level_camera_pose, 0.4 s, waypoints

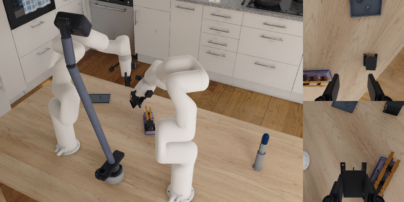R -77 1067 1449, -45 89 13, 81 34 48, 37. L -146 1081 1664, 8 99 -10, 4 10 99, 54. Camera 1240, 0 60 80, 100 0 0
R481767612455589513581534548037 L464770666508599490504510599054

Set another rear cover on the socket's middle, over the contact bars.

R493772610492600502598508516000 L472783678501600499495501600054
